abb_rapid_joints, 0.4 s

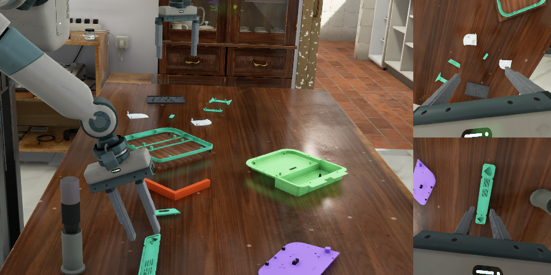R joints 52 96 -91 103 -102 31 105, 411 -662 60, 34 0 -94, -94 2 -34, 42. L joints 93 66 -97 130 -92 86 4, 454 328 232, 0 0 -100, -87 -49 0, 128. Torso joints 756. Base. Camera 487 -1757 654, 4 94 -33, 100 -3 4
T_ROB_R: MoveAbsJ [51.8,96.2,-91.4,103.1,-102.1,30.9,104.8], vmax, fine, tool0;
T_ROB_R: g_MoveTo 42.1;
T_ROB_L: MoveAbsJ [92.6,65.9,-96.9,129.8,-92.1,85.7,3.6], vmax, fine, tool0;
T_ROB_L: g_MoveTo 128.0;
Set_torso [756.1];
Set_base [0.0,0.0,0.0];

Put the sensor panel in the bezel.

T_ROB_R: MoveAbsJ [50.9,94.7,-92.1,102.1,-104.0,29.5,106.6], vmax, fine, tool0;
Set_base [0.1,-0.2,0.0];
